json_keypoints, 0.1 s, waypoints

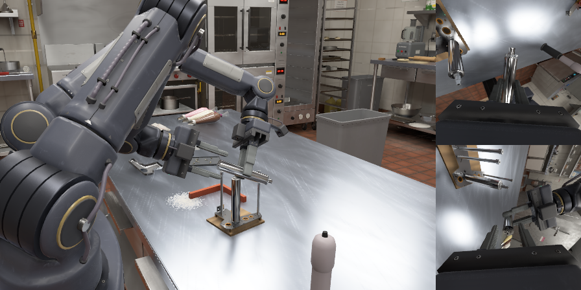R 443 67 221, 89 -23 -39, 44 21 87, 44. L 503 51 196, -45 -45 -77, 0 -86 51, 24. Base. Camera 68 -685 529, 42 86 -30, 90 -44 0
{"right": {"points": [336.1, 93.9, 268.4, 429.0, 59.8, 193.4, 457.1, 73.5, 249.0]}, "left": {"points": [557.4, 105.7, 288.0, 502.9, 32.4, 207.1, 503.1, 70.0, 184.7]}, "base": [0.0, 0.0, 0.000]}

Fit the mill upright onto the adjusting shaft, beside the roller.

{"right": {"points": [355.5, 89.4, 258.3, 448.7, 54.4, 184.1, 476.5, 68.0, 240.0]}, "left": {"points": [557.2, 105.3, 289.8, 503.0, 42.9, 202.2, 503.0, 60.3, 192.1]}, "base": [0.2, -0.8, 0.001]}
